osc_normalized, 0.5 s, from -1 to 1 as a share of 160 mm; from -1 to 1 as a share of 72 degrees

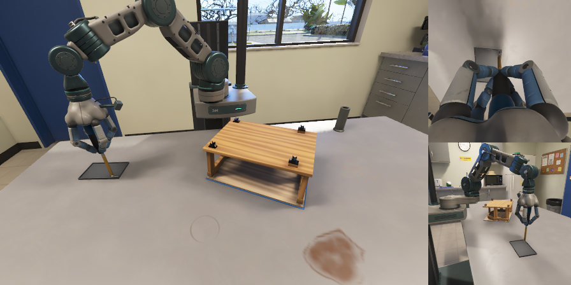R 442 -433 133, 0 0 -100, 67 -75 0, 16, tips 0 -17 154, 17 0 155, 0 18 155, -17 0 155. Base. Camera 1024 -125 448, -86 10 -51, 14 99 -4

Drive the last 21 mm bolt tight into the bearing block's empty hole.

[-0.003, -0.002, -0.027, 0.000, 0.000, 0.000, 0.99, 0.000, 0.000, 0.000, 0.000, 0.000, 0.000, 0.000, 0.000, 0.000, 0.000, 0.000, 0.000, 0.000, 0.000, 0.000]
